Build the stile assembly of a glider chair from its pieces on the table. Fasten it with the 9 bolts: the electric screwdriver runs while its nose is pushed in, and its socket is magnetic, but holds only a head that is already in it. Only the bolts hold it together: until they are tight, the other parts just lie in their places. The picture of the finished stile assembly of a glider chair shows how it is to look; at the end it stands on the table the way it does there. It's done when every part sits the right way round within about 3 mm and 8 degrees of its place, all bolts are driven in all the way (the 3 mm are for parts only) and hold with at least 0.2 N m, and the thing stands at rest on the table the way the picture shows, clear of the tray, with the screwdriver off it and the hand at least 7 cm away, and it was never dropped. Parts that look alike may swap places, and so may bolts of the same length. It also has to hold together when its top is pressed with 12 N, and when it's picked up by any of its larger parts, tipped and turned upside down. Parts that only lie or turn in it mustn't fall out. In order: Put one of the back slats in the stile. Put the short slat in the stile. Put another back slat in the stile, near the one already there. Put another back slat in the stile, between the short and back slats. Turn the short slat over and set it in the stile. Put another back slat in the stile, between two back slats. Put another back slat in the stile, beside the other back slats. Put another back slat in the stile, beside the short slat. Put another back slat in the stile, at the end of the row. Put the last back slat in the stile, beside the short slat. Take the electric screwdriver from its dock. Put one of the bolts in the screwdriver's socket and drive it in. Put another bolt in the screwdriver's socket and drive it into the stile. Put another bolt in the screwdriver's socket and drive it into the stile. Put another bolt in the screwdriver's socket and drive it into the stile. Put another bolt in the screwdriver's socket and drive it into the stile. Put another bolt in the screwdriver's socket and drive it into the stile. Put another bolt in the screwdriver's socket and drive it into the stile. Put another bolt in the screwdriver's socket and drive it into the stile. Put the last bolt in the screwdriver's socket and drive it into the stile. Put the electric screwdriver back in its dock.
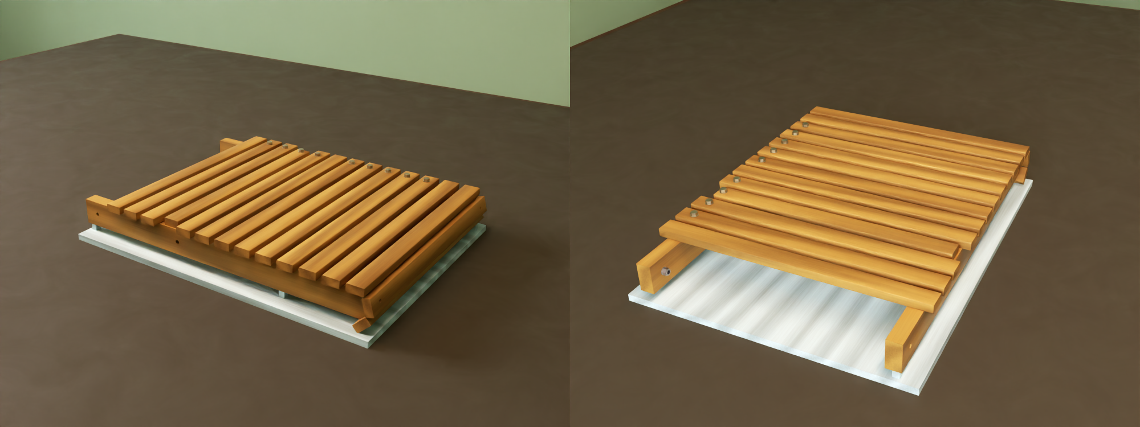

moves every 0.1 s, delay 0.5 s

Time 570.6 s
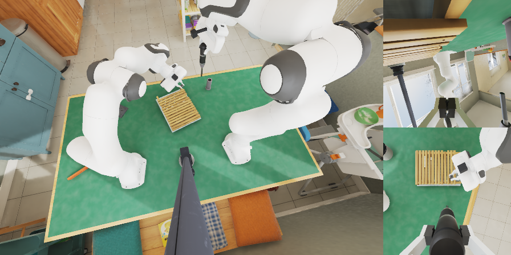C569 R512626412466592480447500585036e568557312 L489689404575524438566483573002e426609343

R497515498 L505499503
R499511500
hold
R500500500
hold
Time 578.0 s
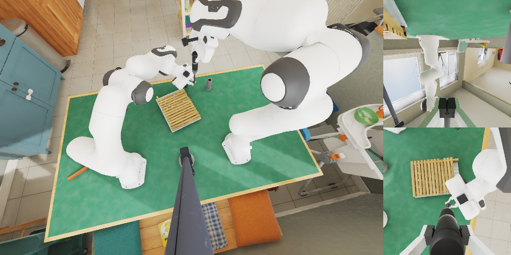C569 R503634407461591485464500593036e568557307 L505686407578508438562499579002e428619345

hold
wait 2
R501494500
R500489500
R500486501
R500488500
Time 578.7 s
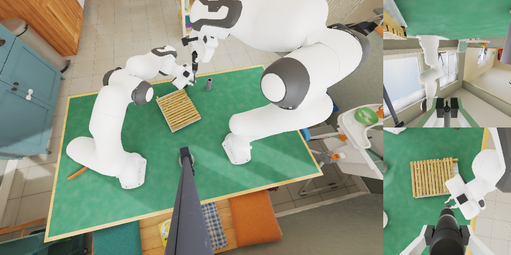C569 R503634407461591485463500593036e568557307 L505687407578508438562499579009e428620345

hold
R500497500
hold
hold
hold
hold
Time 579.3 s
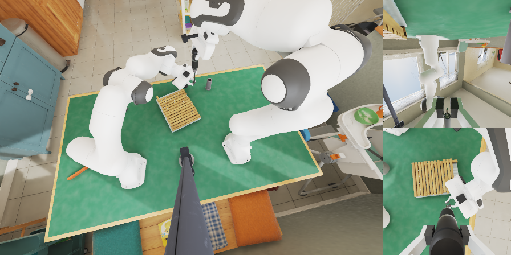C569 R503629407461591485463500593036e568557306 L505687407578508438562499579009e428620345

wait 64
L499500500
R498498500 L495499504
R494498500 L488498509500500500505
R486507499 L478498513500500503500
R479518499 L469499514500499507500
R473528499 L459498515501499512500
R470531499 L452499515501498515500
R470530498500500499500 L448499514501498517500e492482497
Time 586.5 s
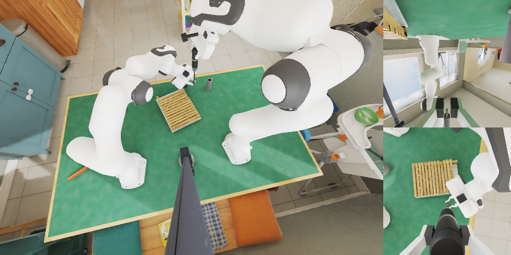C569 R502629407461591485464500593036e568557307 L503686409578508438562499579013e427620346

R474526499 L446500512501497518500
R482522500 L448501509502497519500
R489520499 L446502507502496519500
R495516500 L447503504502496519500
R499512500 L446503502502496519500
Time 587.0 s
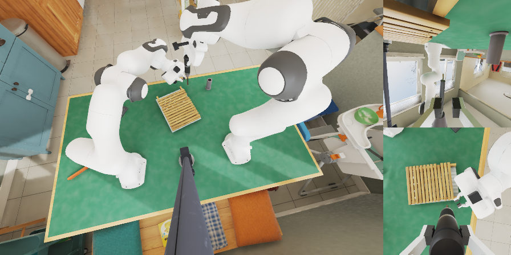C569 R488643407462591484463500593036e566558316 L480686417577526441558512581014e421615346

L447504499503495519500e502480490
R501501500 L448505497503494519500
L449506493503494518500
L447507490503493518500
L448508487504493518500
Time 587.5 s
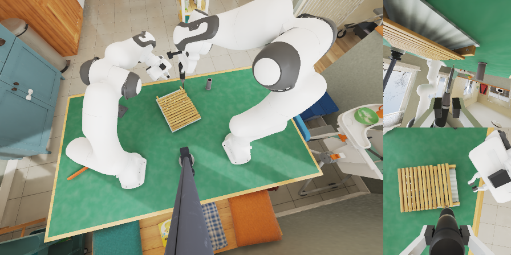C569 R483653407462591485463500593036e564559324 L452687420568552448544527585014e418604343

R500499500 L450508485504493518500e507481484
L450509483504492518500
L451510480505491517500
L451510476506491517500
L453511474506491516500e507483482
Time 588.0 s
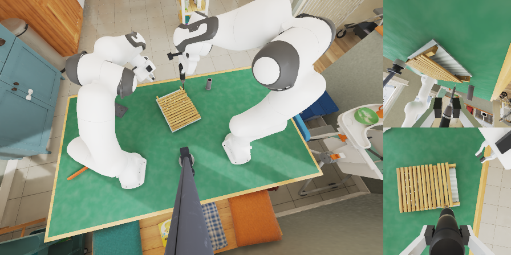C569 R483653407462591485463500593036e564559324 L423690416554574460522533592014e418592336

L455512472506491516500
L455514470505491515500
L456514469506491514500
L457514467506491514500
L461513466507491514500
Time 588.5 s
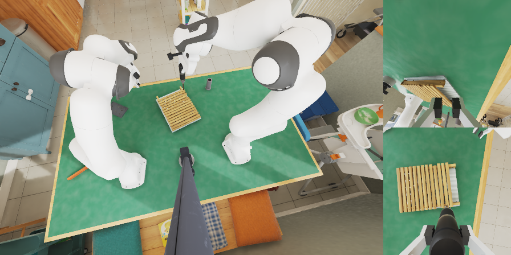C569 R483653407462591485463500593036e564559324 L397695405535590475497528596014e421582327

L462514465507491513500e504495493
L467513468506492511500
L471513472505493510500
L481516481503496507500
L490520488501498504500
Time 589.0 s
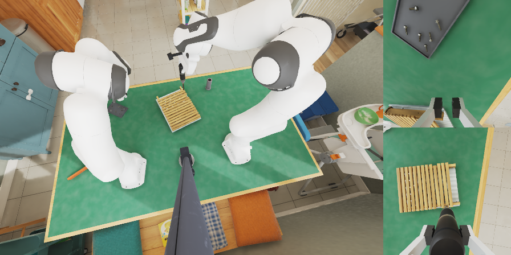C569 R483653407462591485463500593036e564559324 L373702389514599491474513596014e421576320

L496519495501499502500
L499515498
L500509500
hold
hold
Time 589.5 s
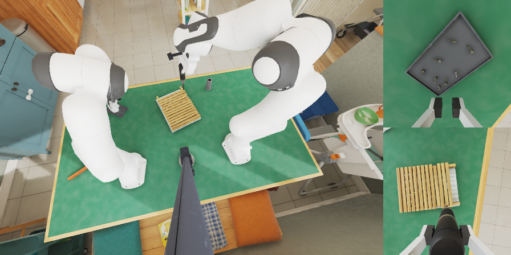C569 R483653407462591485463500593036e564559324 L361710376501600500463501593014e421578322

hold
hold
hold
hold
hold
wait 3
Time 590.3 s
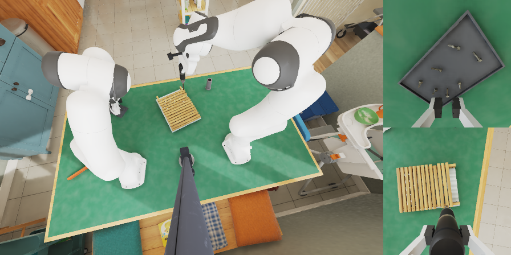C569 R483653407462591485463500593036e564559324 L360715376500600500463500593014e420580325

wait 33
L500501500500500500497
L500505500500500500509
L500510500500500500497
L500511500
L500509501
L500506501
L500504500
L500503500
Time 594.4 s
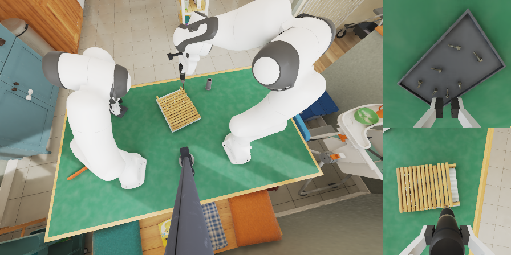C569 R483653407462591485463500593036e564559324 L360716376500600500463500593013e420582326

hold
L500501500
hold
hold
hold
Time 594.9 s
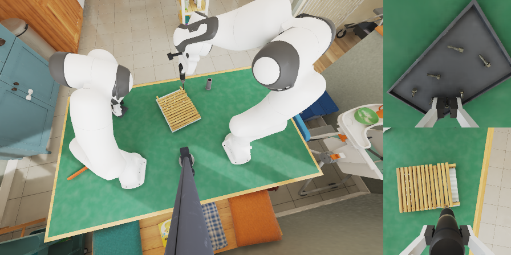C569 R483653407462591485463500593036e564559324 L360720376500600500463500593008e420584329

hold
L500500500500500500497
hold
hold
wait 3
L500500500500500500496
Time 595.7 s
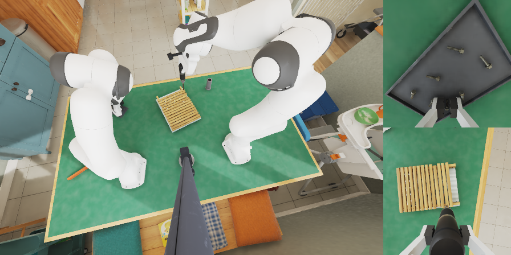C569 R483653407462591485463500593036e564559324 L360720376500600500463500593002e420584329

hold
hold
L500500500500500500509
hold
hold
hold
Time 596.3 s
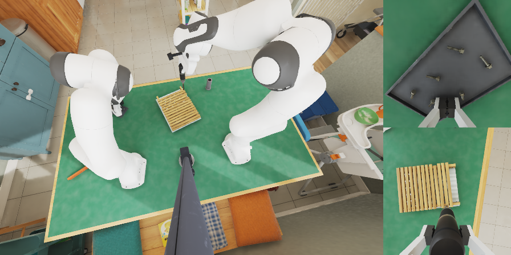C569 R483653407462591485463500593036e564559324 L360720376500600500463500593002e420584329

hold
hold
L500500500500500500509
hold
hold
